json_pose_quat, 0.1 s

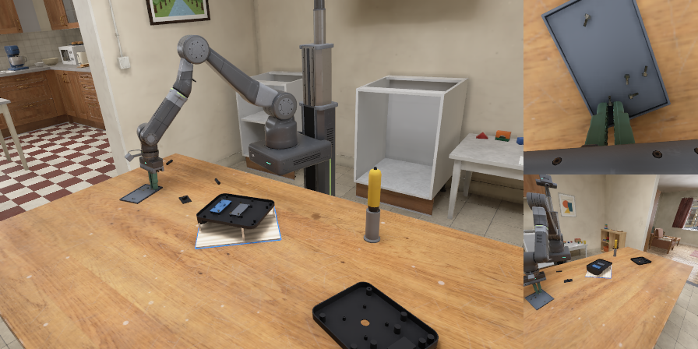R 627 -119 16, 8 2 -100, 24 -97 0, 7. Base. Camera 931 1305 630, -46 -79 -40, -85 53 -8
{"arm": {"position": [0.627, -0.119, 0.016], "rotation": [0.005, -0.992, -0.119, -0.042], "gripper": 0.007}, "base": [0.000, 0.000, 0.000]}

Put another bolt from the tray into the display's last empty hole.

{"arm": {"position": [0.627, -0.119, 0.014], "rotation": [0.005, -0.992, -0.119, -0.041], "gripper": 0.006}}
